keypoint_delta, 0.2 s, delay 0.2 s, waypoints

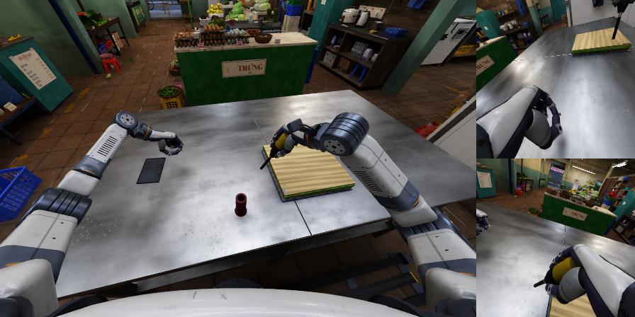R 130 379 383, -38 92 9, -6 -12 99, 27, tips 15 24 124, 24 65 125, 5 67 126, -10 43 56, -22 42 51. L -275 516 492, 27 93 -25, -72 3 -69, 0, tips 18 -40 106, 20 -53 108, 6 -44 65, -10 -42 57, -22 -41 52. Base. Head 0 48. Camera 598, 0 74 67, 100 0 0

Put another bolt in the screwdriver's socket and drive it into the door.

R490496505469483527477486496t502529490i497487496m500488495r500500500l501499501 L542497498534483480536483491t500498499i501504498m500501501r499501501l500500500 B500500500 E497502
